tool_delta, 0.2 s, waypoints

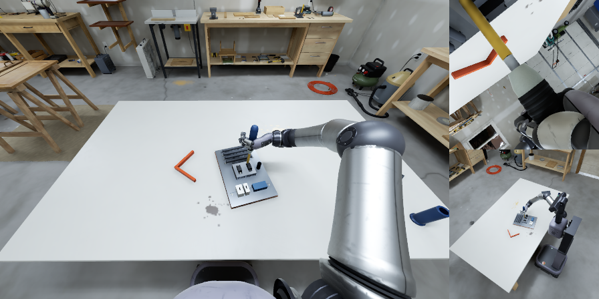R 80 456 460, -70 9 70, -68 19 -71, 0, tips 14 55 98, 17 60 104, 4 32 101, -10 44 100. Base. Head 0 50. Camera 1407, 0 76 65, 100 0 0

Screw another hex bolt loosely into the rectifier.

R497500500500500500500t501511494i500494499m501497498r500501501 B500500500
